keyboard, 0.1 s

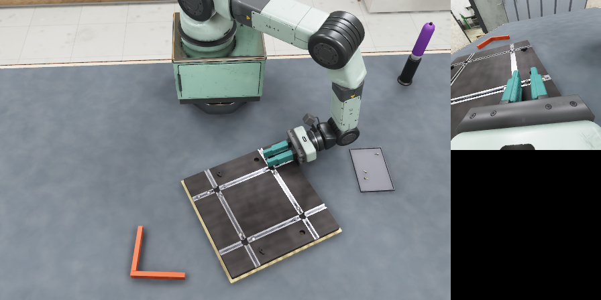R 125 1033 717, -93 21 -30, -30 0 95, 22. Camera 1071, 0 81 58, 100 0 0

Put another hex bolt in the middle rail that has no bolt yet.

-
